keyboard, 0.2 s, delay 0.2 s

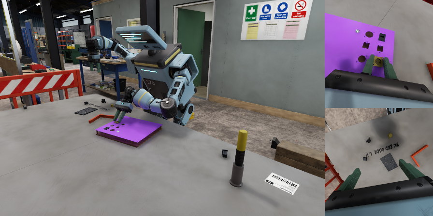R -539 221 1593, 0 100 0, 70 0 -71, 110. L -285 470 1150, -36 68 -64, -87 0 49, 27. Base. Camera 523, 0 32 95, 100 0 0

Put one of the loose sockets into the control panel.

L> a1 f1 s1 x27
